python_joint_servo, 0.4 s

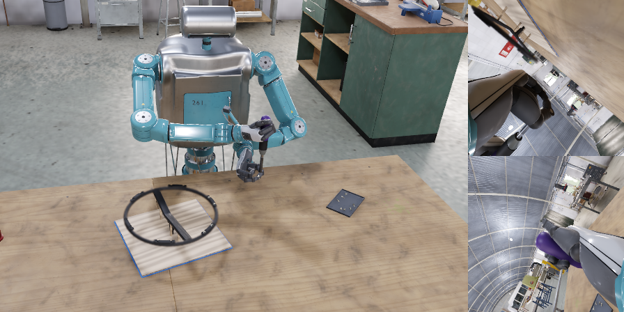R joints 81 12 -87 91 125 33 46, 557 165 349, 0 92 40, 100 0 -1, 0, tips 65 96 78, 21 30 77, 5 27 64. L joints 39 27 -65 114 -45 -63 -18, 565 111 133, 87 50 3, -50 86 12, 0, tips 18 -41 106, 19 -54 107, 7 -45 63. Torso joints 237. Base. Camera 1921 -369 1093, -82 23 -52, 24 97 5
right.servo_j([1.409, 0.212, -1.514, 1.590, 2.178, 0.580, 0.810])
right.gripper.move(0.000)
right.move_thumb(0.065, 0.096, 0.078)
right.move_index(0.021, 0.030, 0.077)
right.move_middle(0.005, 0.027, 0.064)
left.servo_j([0.677, 0.476, -1.134, 1.981, -0.785, -1.102, -0.320])
left.gripper.move(0.000)
left.move_thumb(0.018, -0.041, 0.106)
left.move_index(0.019, -0.054, 0.107)
left.move_middle(0.007, -0.045, 0.063)
torso.move(0.237)
base.move(0.000, 0.000, 0.000)

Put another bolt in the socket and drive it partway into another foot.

right.servo_j([1.388, 0.228, -1.510, 1.587, 2.134, 0.564, 0.838])
right.move_thumb(0.064, 0.095, 0.080)
right.move_index(0.022, 0.031, 0.066)
right.move_middle(0.006, 0.033, 0.057)
left.servo_j([0.677, 0.477, -1.133, 1.983, -0.783, -1.103, -0.321])
left.move_thumb(0.018, -0.043, 0.105)
left.move_index(0.019, -0.051, 0.105)
